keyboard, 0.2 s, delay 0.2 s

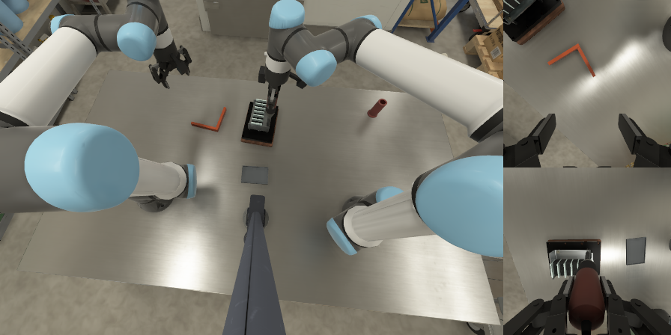R 73 584 486, -2 100 0, -20 0 -98, 37. L -276 586 582, -1 100 -1, -71 -1 -71, 85. Camera 838, 0 93 36, 100 0 0

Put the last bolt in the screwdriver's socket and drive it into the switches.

R> f4 x10
